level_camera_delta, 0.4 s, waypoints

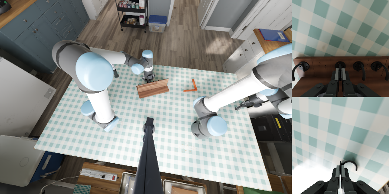R 815 799 276, -29 93 -21, 94 31 10, 3. L 28 778 529, 5 98 -17, 96 -1 27, 5. Camera 842, 0 91 42, 100 0 0

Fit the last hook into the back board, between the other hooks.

R494488502501498500497 L499500499500500501515
